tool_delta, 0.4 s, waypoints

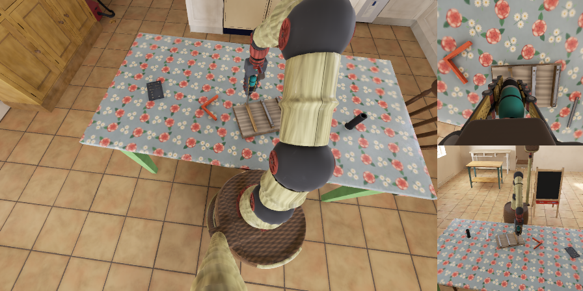R 169 699 637, 2 100 2, 97 -3 23, 34. Base. Camera 1632, 0 92 40, 100 0 0

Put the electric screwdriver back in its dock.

R500500501500499500466 B500500500
